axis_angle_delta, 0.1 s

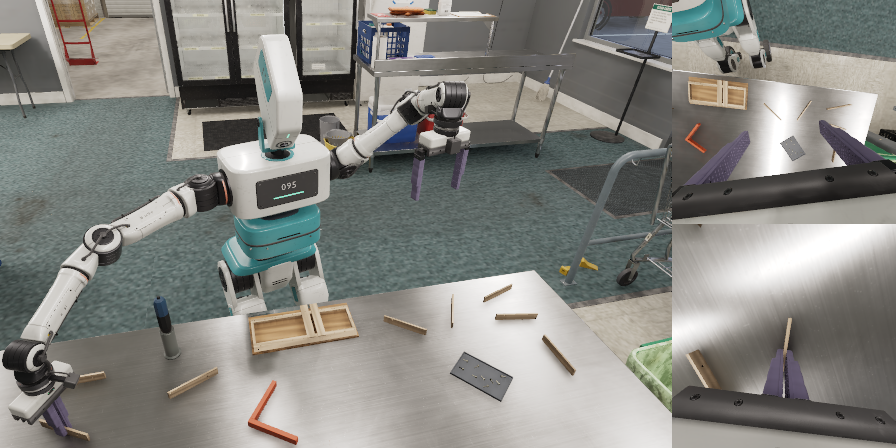R 397 -713 19, 0 0 -100, 71 -70 0, 4. L 459 299 458, 0 0 -100, 0 100 0, 128. Base. Camera 1246 -464 1035, -72 42 -55, 48 87 3

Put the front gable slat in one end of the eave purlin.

right position: 0.0 0.0 0.5; rotation: -0.70 -0.71 -0.06 0.1; gripper: 0.0
base: 0.0 0.0 0.0
